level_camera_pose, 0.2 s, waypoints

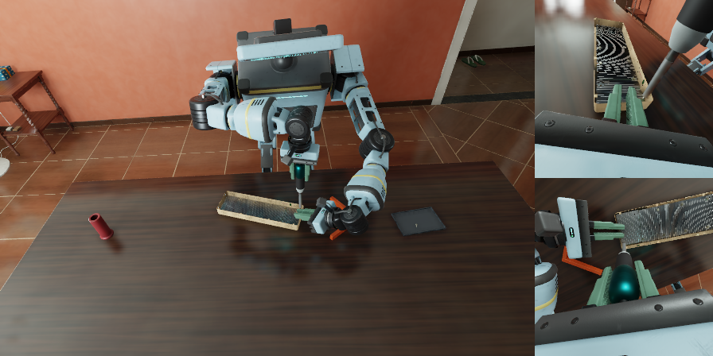R 51 694 719, 0 100 0, -96 0 27, 34. L 45 840 680, -77 41 50, 55 0 84, 9. Base. Camera 887, -6 69 72, 100 8 0
R513673430500600500404500527034 L511710420423541550555500584009 B500500500

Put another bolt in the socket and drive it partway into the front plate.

R513674430500600500404500527020 L511710420423541550555500584010
